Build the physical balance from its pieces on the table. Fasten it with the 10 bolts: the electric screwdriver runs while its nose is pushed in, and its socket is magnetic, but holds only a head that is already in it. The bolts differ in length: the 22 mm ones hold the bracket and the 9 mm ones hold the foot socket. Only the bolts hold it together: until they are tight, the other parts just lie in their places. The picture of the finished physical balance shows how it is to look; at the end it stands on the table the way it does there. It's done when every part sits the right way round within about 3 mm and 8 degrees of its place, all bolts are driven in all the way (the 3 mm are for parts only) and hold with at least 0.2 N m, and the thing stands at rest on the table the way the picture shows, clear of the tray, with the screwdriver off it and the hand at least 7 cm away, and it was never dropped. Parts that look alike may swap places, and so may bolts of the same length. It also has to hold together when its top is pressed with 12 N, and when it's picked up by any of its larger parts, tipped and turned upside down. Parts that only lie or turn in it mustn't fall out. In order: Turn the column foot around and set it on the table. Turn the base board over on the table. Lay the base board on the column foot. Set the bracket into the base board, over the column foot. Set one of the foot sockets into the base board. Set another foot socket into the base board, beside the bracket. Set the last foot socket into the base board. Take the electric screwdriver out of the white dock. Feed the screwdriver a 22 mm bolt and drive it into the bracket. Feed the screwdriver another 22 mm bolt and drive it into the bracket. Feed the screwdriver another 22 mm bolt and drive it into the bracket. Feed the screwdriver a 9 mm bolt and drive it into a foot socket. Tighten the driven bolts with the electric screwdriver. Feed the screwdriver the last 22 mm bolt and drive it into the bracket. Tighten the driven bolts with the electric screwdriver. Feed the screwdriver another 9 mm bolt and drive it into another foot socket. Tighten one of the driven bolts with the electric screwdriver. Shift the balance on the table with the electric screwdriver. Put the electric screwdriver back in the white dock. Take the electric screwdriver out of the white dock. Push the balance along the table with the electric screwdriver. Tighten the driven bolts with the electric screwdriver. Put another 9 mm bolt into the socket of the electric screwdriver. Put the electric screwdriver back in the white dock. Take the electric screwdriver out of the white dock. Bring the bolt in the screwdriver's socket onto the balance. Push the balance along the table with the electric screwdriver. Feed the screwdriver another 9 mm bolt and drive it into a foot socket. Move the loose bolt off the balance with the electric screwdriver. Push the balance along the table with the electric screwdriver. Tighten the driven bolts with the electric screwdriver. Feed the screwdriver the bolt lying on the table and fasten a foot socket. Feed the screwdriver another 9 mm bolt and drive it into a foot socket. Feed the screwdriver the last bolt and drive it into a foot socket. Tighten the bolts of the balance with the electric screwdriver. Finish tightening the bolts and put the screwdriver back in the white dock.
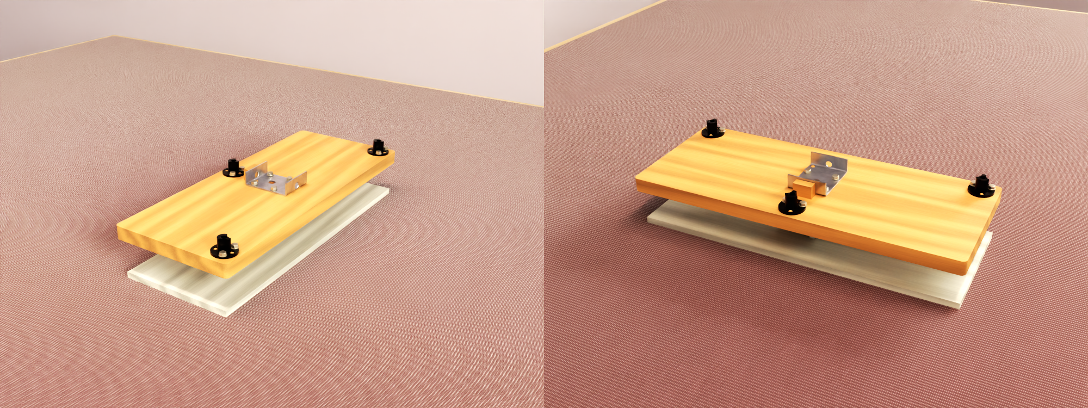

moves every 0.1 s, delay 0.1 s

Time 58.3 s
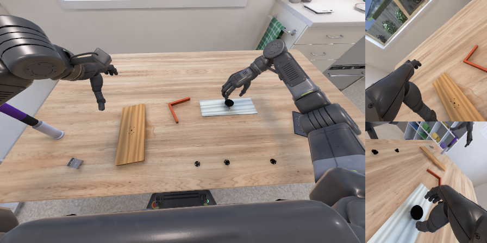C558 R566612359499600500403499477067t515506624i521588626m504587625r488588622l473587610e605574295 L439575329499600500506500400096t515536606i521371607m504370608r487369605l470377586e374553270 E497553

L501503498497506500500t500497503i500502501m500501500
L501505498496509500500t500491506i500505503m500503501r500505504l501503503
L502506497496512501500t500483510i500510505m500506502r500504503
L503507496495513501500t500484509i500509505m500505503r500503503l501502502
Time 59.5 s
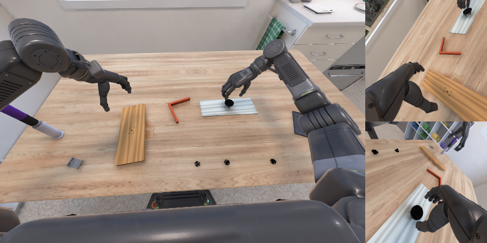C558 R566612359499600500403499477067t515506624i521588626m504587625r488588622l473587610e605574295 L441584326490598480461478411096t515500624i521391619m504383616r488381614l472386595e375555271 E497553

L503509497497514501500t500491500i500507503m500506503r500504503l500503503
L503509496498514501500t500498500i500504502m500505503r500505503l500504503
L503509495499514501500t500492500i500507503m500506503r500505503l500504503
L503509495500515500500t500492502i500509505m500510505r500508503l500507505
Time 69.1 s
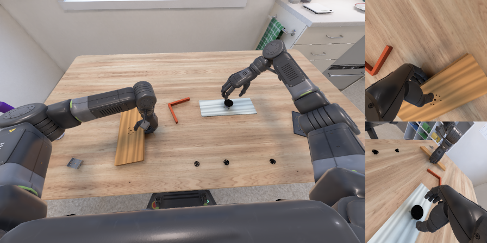C558 R565612359499600500403499477067t515506624i521588626m504587625r488588622l473587610e604575295 L451628320428568491433427489033t515477625i521429625m503427626r488428622l472427609e399572293 E497553

L490505497m500497501
Lr500502499
Lt500496500i501500500m500502500r500501499
Lt500494500m500505500r500501500
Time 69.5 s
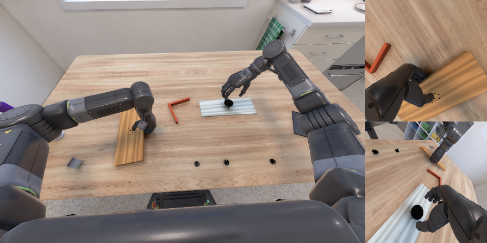C558 R565612359499600500403499477067t515506624i521588626m504587625r488588622l473587610e604575295 L450628320427568491433427489032t515477625i521430625m504428626r488428622l472427609e397571292 E497553

Lm500501500r499500500
Lt500495500i499500500m500498500r500499500
Lt500495500r500499500
hold
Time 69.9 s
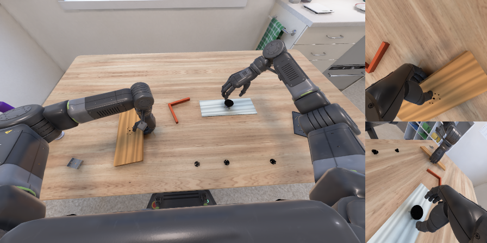C558 R566612359499600500403499477067t515506624i521588626m504587625r488588622l473587610e605574295 L449628319427567490433426489024t515471625i521429625m504433625r487428622l472427609e398572292 E497553

Lt500495500
Lt500495500
hold
hold
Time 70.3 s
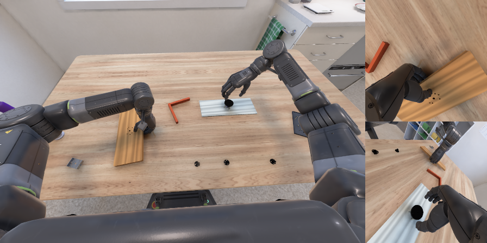C558 R566612359499600500403499477067t515506624i521588626m504587625r488588622l473587610e605574295 L449628319427567490434426489018t515464625i521429625m504433625r487428622l472427609e398572292 E497553

Lt500493497i500504499m501500500r500501500
Lt501486494i500507498m500502499r500502500
Lt502482492i500509498m500504499r500503500
Lt502484494m500505499l500502500
Lt502486495r500503499
hold
Li500507498
hold
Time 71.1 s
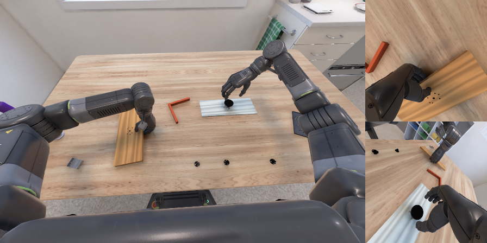C558 R566612359499600500403499477067t515506624i521588626m504587625r488588622l473587610e605574295 L449629319426567490434425489012t515460623i521433624m504434625r487430621l472427609e398572292 E497553

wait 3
L496501498
L495498497500499498500
L493494497501500495500
L490487497502500490500t502487495m501505498
L488481497502500486500
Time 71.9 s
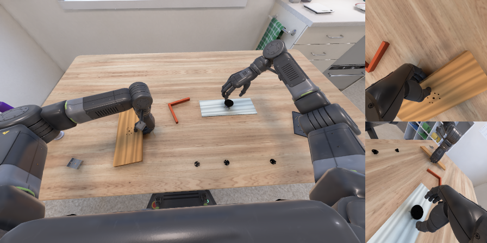C558 R565612359499600499403499477067t515506624i521588626m504587625r488588622l473587610e605574294 L448627319429570490431428489012t515460623i521433624m504433625r487430621l472427609e394570289 E497553

L485476496502499483500
L483475496502499481500
L481476496503499480500
L479477496503500480500i500507499l500502500
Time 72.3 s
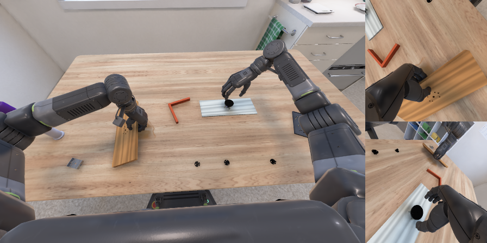C558 R566612359499600500403499477067t515506624i521588626m504587625r488588622l473587610e605574294 L444620318445583492418444487010t515459623i521433624m504434624r487431621l472427609e385567281 E497553

L477478496503500481500
L476479496503500481500t502489496l501503500
L475481495503499481500i499508498m500505498
L475482495503499481500
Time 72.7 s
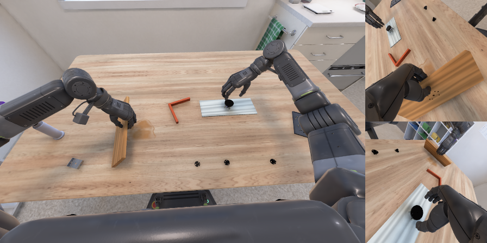C558 R566612359499600500403499477067t515506624i521588626m504587625r488588622l473587610e605574295 L436612317469595496406469486009t516458622i521434625m505434624r487431621l473428610e373563265 E497553

L476484495503500483500l500501500
L480487496503500486500t501490496
L485491498502500489500
L491494498501499493500l499501500
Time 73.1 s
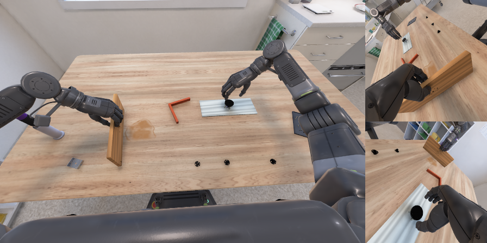C558 R566612359499600500403499477067t515506624i521588626m504587625r488588622l473587610e605574295 L427606315495600500401495485008t516458623i520434625m504435624r487432621l473430610e366558248 E497553

L496497498
hold
Ll500502500
hold
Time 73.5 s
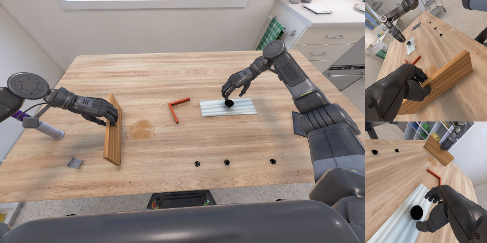C558 R566612359499600500403499477067t515506624i521588626m504587625r488588622l473587610e605574295 L425605315499600500401499484008t516458623i520434625m504436624r487432621l472431610e365558246 E497553

Lt500490497
Ll500502500
Li500508498m500504499
Lt500489496m500505499l500502499
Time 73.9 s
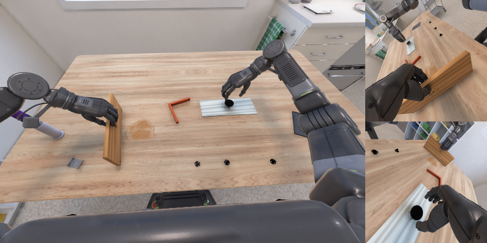C558 R566612359499600500403499477067t515506624i521588626m504587625r488588622l473587610e605574295 L425605315499600500401499484008t516458623i520434625m504435624r487432621l472433610e365558246 E497553

Li500509498l500502499
hold
Lt500488496m500505498
Lm500506498
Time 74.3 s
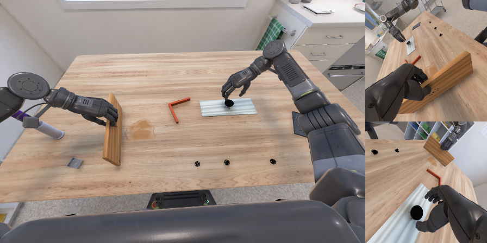C558 R566612359499600500403499477067t515506624i521588626m504587625r488588622l473587610e605574295 L425605315499600500401499484008t516458623i520435625m504436624r487432621l473435609e365558246 E497553

Lt500487495
Li500509497
hold
hold
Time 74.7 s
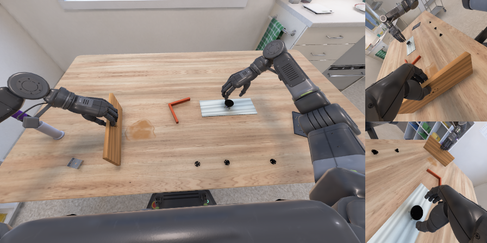C558 R566612359499600500403499477067t515506624i521588626m504587625r488588622l473587610e605574295 L425605315499600500401499484008t516458624i520435625m504436625r487432621l472436609e365558246 E497553

hold
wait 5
Lm500506497
hold
hold
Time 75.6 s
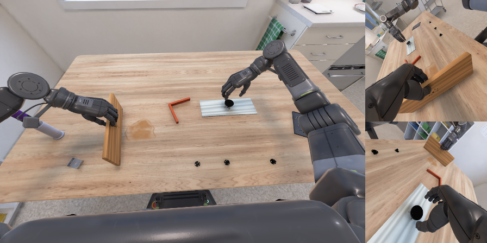C558 R566612359499600500403499477067t515506624i521588626m504587625r488588622l473587610e605574295 L425605315499600500401499484008t516459624i520435625m504436624r487432621l472436609e365558246 E497553

hold
hold
hold
hold
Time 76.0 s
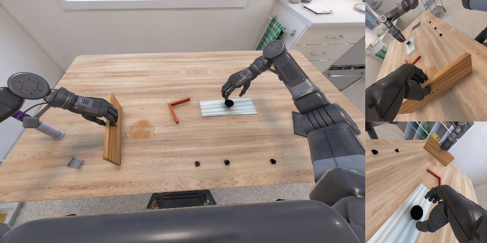C558 R566612359499600500403499477067t515506624i521588626m504587625r488588622l473587610e605574295 L425605315499600500401499484008t516459624i520435625m504436624r487432621l472436609e365558246 E497553

hold
hold
hold
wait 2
L503497499500501500500
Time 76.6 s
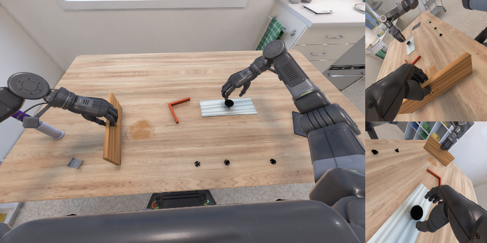C558 R566612359499600500403499477067t515506624i521588626m504587625r488588622l473587610e605574295 L425605315499600500401499484008t516459624i520435625m504436624r487432621l472436609e365558246 E497553

L507497499
L516497499500501500500
L525498499500502500500e503502513
L533498499
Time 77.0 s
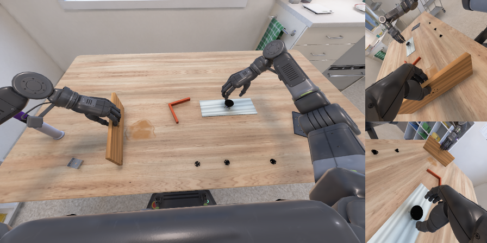C558 R566612359499600500403499477067t515506624i521588626m504587625r488588622l473587610e605575295 L431605315499600500401499486008t516459624i520435625m504436624r487432621l472436609e366559250 E497553

L538497500500502500500t500486495
L541497499500503499500
L541496499500503499500
L541496499501503500500
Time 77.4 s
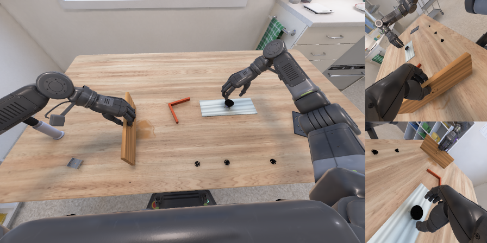C558 R566612359499600500403499477067t515506624i521588626m504587625r488588622l473587610e605574295 L447605315499600500401499489008t515459624i520435625m504436624r487432621l472436609e370562259 E497553

L542496499501503500500i500510497m500507497
L539497499500502499500
L534497499500502498500
L523500498501502496500
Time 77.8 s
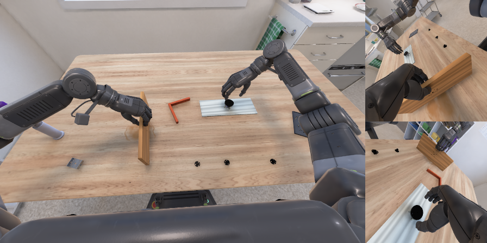C558 R566612359499600500403499477067t515506624i521588626m504587625r488588622l473587610e605574295 L462604315500600500400500493008t515459624i520436625m503437624r487432621l472436609e376566270 E497553

L509503498501502493500
L493506497501501489500
L480508497501500486500
L472511496501500485500
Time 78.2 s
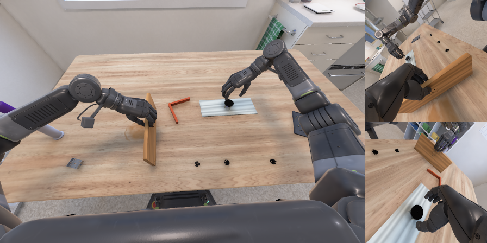C558 R566612359499600500403499477067t515506624i521588626m504587625r488588622l473587610e605574294 L463606314511599501401511495008t515459624i520436625m503437624r487432621l472436609e376568268 E497553

L471512496501500484500t500485494m501506498
L471515497500500484500e489499469
L473518498500500484500i500508498
L476521499500500485500
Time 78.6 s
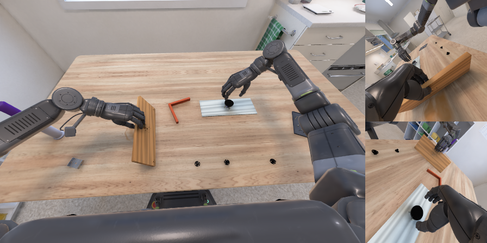C558 R566612359499600500403499477067t515506624i521588626m504587625r488588622l473587610e605575295 L453610314533594502406533495008t515460624i520437624m504437624r487432621l472436609e369568254 E497553

L478524499501500485500t500483493
L481526500501500484500i500506498m500505499
L484528501500500484500i500505499m500504500
L488528501500500485500i500504499
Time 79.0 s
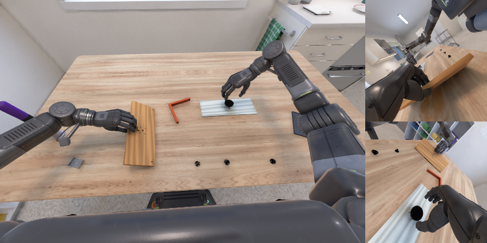C559 R568616356499600500402499478067t515506624i521588626m504587625r488588622l473587610e607578292 L445622311556582503418557496010t516463625i521439624m504438622r487432621l472436609e370577245 E497553

L491527500500500487500i500503499
L495522499500501489500t499480493
L498518499500501491500i500506499m500507498
L500514499500501494500i500507498m500508497e509520501
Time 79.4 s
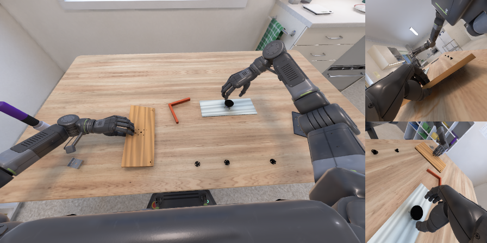C558 R566612359499600500403499477067t515506624i521588626m504587625r488588622l473587610e605575295 L440626314569572504428569496011t516462625i521436624m504435625r487432621l472436609e371580246 E497553

L501512499500500496500
L502509499500500498500
L503506499500501499500e506511499
L503504499
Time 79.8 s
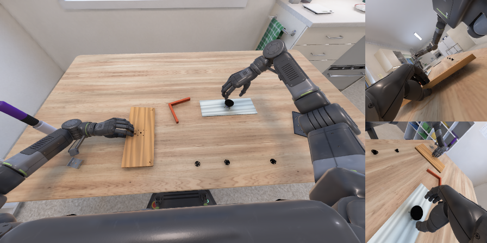C558 R566612359499600500403499477067t515506624i521588626m504587625r488588622l473587610e606574295 L439629313574567505433574496013t515463625i521436624m504434625r487432621l472436609e374585245 E497553

hold
hold
Li500507499
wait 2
L504502499499500503500
L505502499499500505500t500482493i500507498e500500499
L507501499499501508500t500492497i500503499m500504499
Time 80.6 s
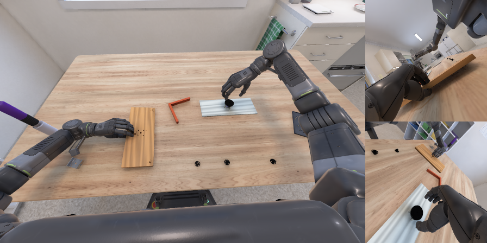C558 R566612359499600500403499477067t515506624i521588626m504587625r488588622l473587610e605574295 L439630314575566505434575496013t515463625i521436625m503434625r487432621l472436609e375587245 E497553

L509500499499501509500t500499500i500499500m500499500
L508500499499501509500t500499500r500499500l500499500
L505499498499500507500m500498501
L500497498499500506500t500498499i500499500m500498501r500498500l500498500
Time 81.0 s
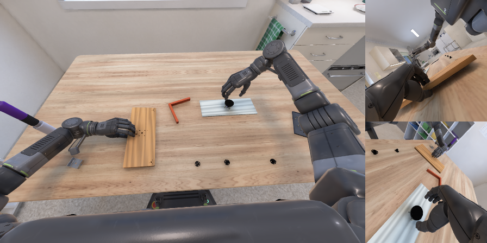C558 R566612359499600500403499477067t515506624i521588626m504587625r488588622l473587610e605575295 L441630314569572504428569496018t515467626i522434625m504433624r487432621l473435609e374586245 E497553

L496498498499501505500
L494498498499501504500t500504498i500493500m500493500r500493500l500493500
L492498498500500503500t500511498i500490500m500491500r500493501
L492498498500500502500t500511498i499493500r500495501
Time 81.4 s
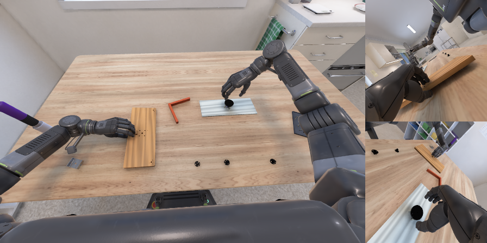C558 R566612359499600500403499477067t515506624i521588626m504587625r488588622l473587610e605574295 L438630313564577503423564495026t515470625i522429625m503428625r487427621l473430609e372583244 E497553

L492499499500500502500i499499500m500499500r500500501
L492497499500500504500i500503500m501503500r500503500
L492492499500500507500t500505501i500504501m501505501r500504500
L494484499499500510500i500504500m500505500r500504500
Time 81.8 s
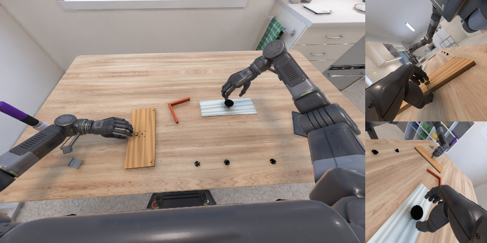C558 R566612359499600500403499477067t515506624i521588626m504587625r488588622l473587610e605575295 L435629313561579503421561495036t515477623i521426625m504425625r487425622l473428609e372582244 E497553

L497477499499500514500t500499501
L499476499499500514500t500497501i500501500
L499480499500500511500
L499487499500500507500t500498500
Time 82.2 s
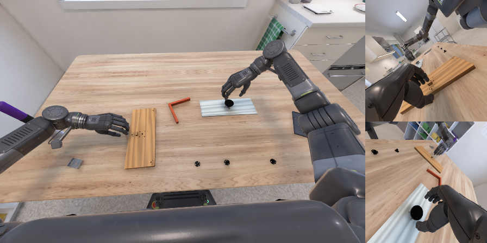C558 R566612359499600500403499477067t515506624i521588626m504587625r488588622l473587610e605574295 L433622313547588502412547495034t515479624i521430625m504429625r487429622l473428609e368574243 E497553

hold
hold
hold
hold
hold
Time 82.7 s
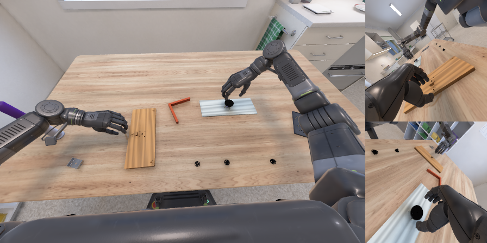C558 R566612359499600500403499477067t515506624i521588626m504587625r488588622l473587610e605574295 L433619313541591502409541495032t515477624i521429625m504430625r487429622l473428609e367571243 E497553

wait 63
Rt500498500i500504499m500501500
Rt500486499i500516496m500510499r500505499l499504499
Rt499472494i500527491m500525494r500513498l498513495
Rt500466486i500533485m500534487r500532489l498523489
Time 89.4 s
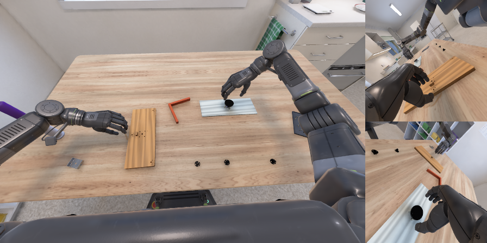C558 R566612359499600500403499477084t515497624i521598623m504594625r488591621l473589609e605574295 L433619313541591502409541495032t515477624i521429625m504430625r487429622l473428609e367571243 E497553

Rt501474486m500531485r500534486l498528482
Rt499486488i500515490l498524481
Rt500495494r500511493
Rt500497496r500505496
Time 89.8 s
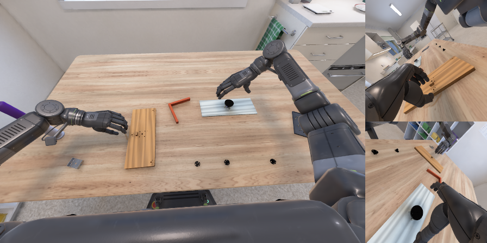C558 R566612359499600500403499477096t515465609i521628608m503629609r488627608l470620590e605574295 L433619313541591502409541495032t515477624i521429625m504430625r487429622l473428609e367571243 E497553

Rl499504495
hold
Rr500501499
hold
hold
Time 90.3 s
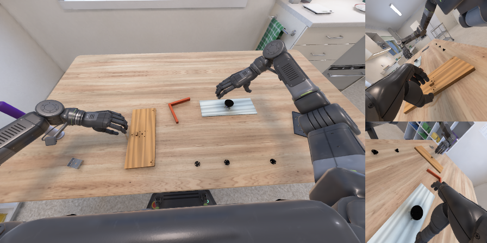C558 R566612359499600500403499477096t515464606i521630607m503630609r487631604l469625584e605574295 L433619313541591502409541495032t515477624i521429625m504430625r487429622l473428609e367571243 E497553

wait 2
R498499498 L500498500499499500500
R494499496 L499495500499497501500
R485500493500501500500t500501501i500499501r500499501l501500500 L496491501498492502500
R476500489 L493486502496487503500
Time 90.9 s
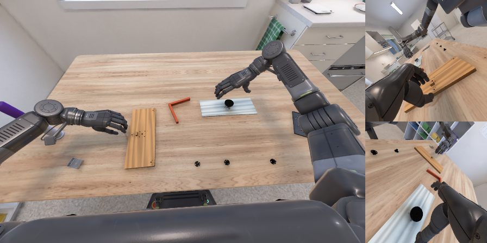C558 R563612358499600499403499478096t515464606i521630607m503630609r487631604l469625584e605575294 L432618313540592503409540490032t515477624i521429625m504430625r487429622l473428609e367569242 E497553

R466501485500501500500t500502501m501499500r500499501l500499501 L491481502494482504500
R457502482500502500500t500501501i500499501m501499501 L490476503492478506500
R451502479m500499500r500499501l500499501 L488473503491475509500
R447501477499502500500t500503502i500498501m500499500e491509502 L487471503489474510500
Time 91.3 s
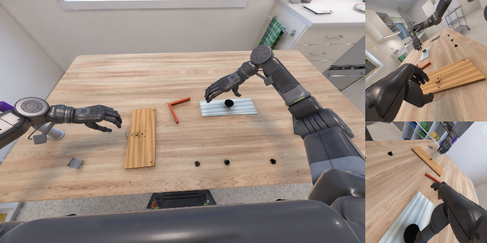C558 R549613353500600499402500480096t515465607i521629608m504629609r488630605l469624585e605578293 L428611315533594504412532464032t515477624i521429625m504430625r487429622l473428609e364561237 E497553

R446500477499502500500t500506504i500496502m500498501r500498502l501499501 L487471503488474510500
R447501478499502501500t500508505i500495503m500498502r500499501 L487471504487475510500
R447503479500502501500t500507505m500498502r500498501l501499501 L486471505487474510500
R448503480500502501500t500507505i500496503m500497502 L485472506488473509500
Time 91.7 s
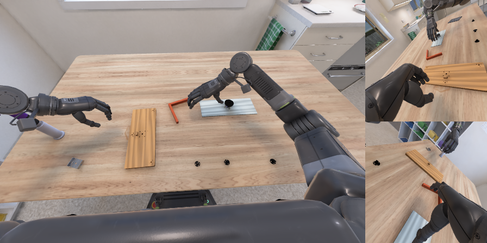C558 R528614344500600498402500482096t515472612i521624611m504627610r488628607l470623586e600582295 L422600316518598496428511432032t515477624i521430625m504430625r487429622l473427609e363552233 E497553

R449502479500502500500t500503502r500499501l500499501 L484472507490472507500
R450502478t500502501m500498501 L484473507493471505500
R449503478499502500500t500499500m500499501r500499502l500499502 L484473506496471505500
R448502478r500499501 L485473504499470505500
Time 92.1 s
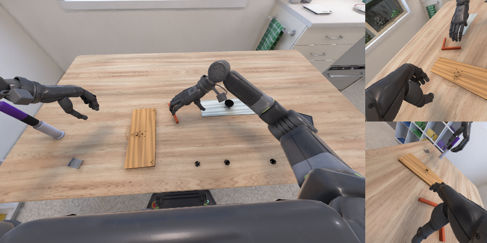C558 R504616335501600497401500485096t515476615i521621613m504624612r488627608l470622587e587588300 L413588319511599490464495407032t515477624i521430625m504430625r487429622l473427609e363550233 E497553

R447502478500502501500t500500501m500499501r500498501l501499502 L486473504502470505500
R448500478500502501500i500499501e467504509 L486473505503471507500
R448501477500502501500m500499501r500499501l501499501 L487476505502473507500
R449502478500502500500t500494496i500502499m500500501r500499501 L489479504502477507500
